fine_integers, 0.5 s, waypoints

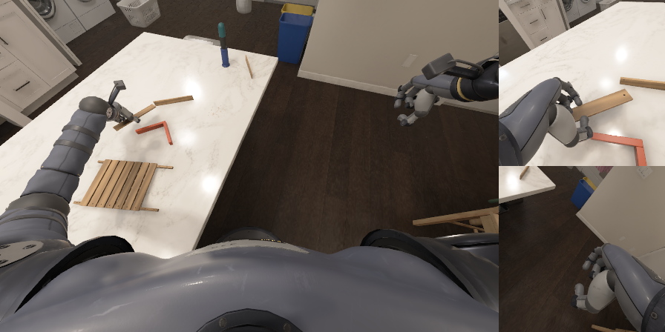R 423 -394 276, 1 0 -100, 98 -20 1, 17, tips 17 25 107, 17 69 108, 7 44 74, -10 40 66, -22 39 59. L 644 479 57, 29 -24 -93, -63 -77 0, 12, tips 18 -28 107, 18 -64 108, 6 -45 63, -10 -43 56, -21 -42 51. Base. Camera 111 -2 596, 47 -1 -88, -2 -100 0
42290,-39414,27590,24227,19874,66,1705,1702,2451,10675,1688,6931,10802,658,4383,7449,-1011,4015,6594,-2154,3900,5945,64377,47888,5661,27903,-9953,5468,1196,1814,-2772,10681,1796,-6430,10844,632,-4505,6258,-1050,-4253,5604,-2146,-4197,5087,0,0,0

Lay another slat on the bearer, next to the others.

41993,-40037,27481,24375,19775,-27,1703,1740,2392,10720,1698,6896,10792,660,4385,7370,-1016,4021,6572,-2144,3886,5903,65198,47028,5543,27804,-10173,5388,0,1786,-3054,10460,1886,-5814,10600,633,-4508,6249,-1069,-4232,5599,-2100,-4122,5117,-316,0,19
